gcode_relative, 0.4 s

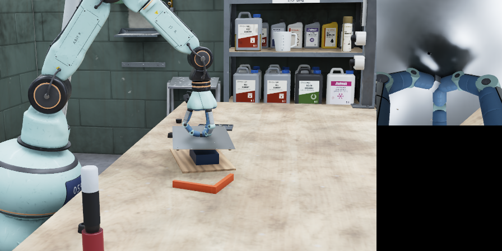R 424 116 848, 4 -1 -100, 97 22 3, 3, tips 0 -16 132, 5 4 132, -5 4 132. Base. Camera 687 -1530 1244, -18 96 -21, 98 18 -1

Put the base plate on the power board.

G91 G1 X-6.5 Y32.8 Z-14.2 A0.0 B-0.1 C6.1 S0.0
